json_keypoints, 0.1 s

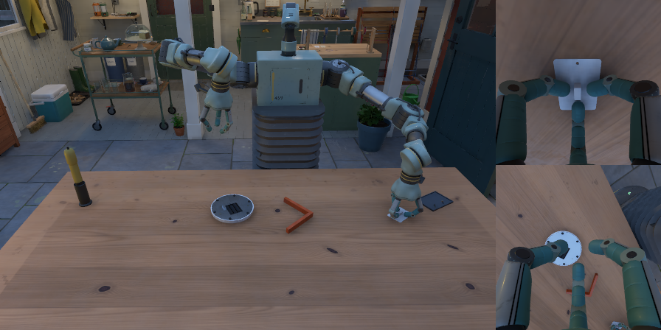R 457 -290 1061, -18 -15 -97, -45 89 -5, 32, tips 0 -24 147, 21 12 147, -21 12 147. L 586 359 764, 0 0 -100, 40 92 0, 24, tips 0 20 133, 17 -10 133, -17 -10 132. Base. Camera 1536 -179 1545, -86 0 -51, 1 100 -1
{"right": {"points": [478.6, -271.6, 1177.4, 468.5, -312.9, 1062.2, 445.2, -266.3, 1059.3], "thumb": [0.0, -23.9, 146.8], "index": [20.5, 12.1, 146.7], "middle": [-21.2, 12.4, 147.1]}, "left": {"points": [585.9, 359.2, 883.8, 594.4, 379.3, 763.8, 576.7, 339.2, 763.8], "thumb": [0.0, 20.2, 132.5], "index": [17.2, -10.0, 132.6], "middle": [-17.0, -10.1, 132.4]}, "base": [0.0, 0.0, 0.000]}

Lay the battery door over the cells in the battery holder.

{"right": {"points": [478.6, -271.9, 1177.3, 468.5, -313.1, 1062.1, 445.2, -266.2, 1059.3], "thumb": [0.0, -24.4, 146.9], "index": [20.4, 12.2, 146.7], "middle": [-20.9, 12.1, 147.2]}, "left": {"points": [585.8, 359.2, 884.1, 592.5, 374.8, 764.1, 578.8, 343.8, 764.1], "thumb": [0.0, 15.3, 132.6], "index": [13.2, -7.0, 132.6], "middle": [-13.0, -7.1, 132.4]}}
